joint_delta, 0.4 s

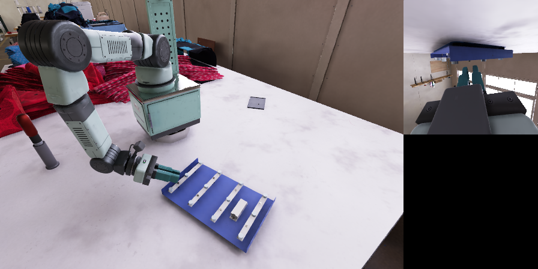R joints 53 70 0 117 77 68 -18, 338 -140 65, 56 75 -35, -83 54 -16, 11. Camera 772 -309 553, -69 44 -58, 56 83 -3

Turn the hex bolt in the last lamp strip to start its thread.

R391398466526458346385503
